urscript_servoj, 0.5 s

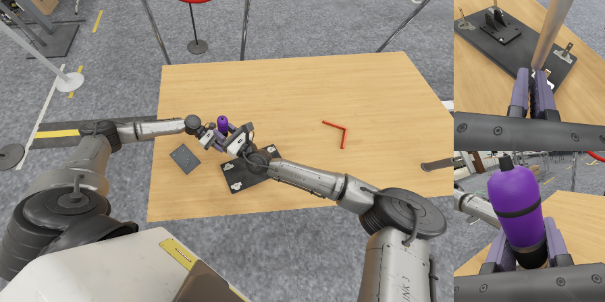R joints 77 12 -109 105 -59 -24 -47, 418 197 1039, 18 98 -2, 98 -18 0, 36. L joints 26 54 -57 96 134 -50 82, 418 198 858, 0 -94 -33, -100 0 0, 8. Torso joints 385. Base. Head 34 68. Camera 207 31 1508, 30 20 -93, 56 -83 0
servoj([1.3408, 0.2074, -1.9040, 1.8264, -1.0333, -0.4161, -0.8180]) # right
rq_move(157) # right
servoj([0.4535, 0.9497, -0.9900, 1.6741, 2.3381, -0.8792, 1.4265]) # left
rq_move(235) # left
set_torso([0.385])
set_base([0.000, 0.000, 0.0000])
set_head([0.5916, 1.1953])

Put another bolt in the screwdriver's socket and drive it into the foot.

servoj([1.3281, 0.2042, -1.9019, 1.8171, -1.0461, -0.4136, -0.8157]) # right
rq_move(254) # right
servoj([0.4540, 0.9493, -0.9900, 1.6731, 2.3381, -0.8797, 1.4264]) # left
rq_move(231) # left
set_base([0.000, 0.000, -0.0001])
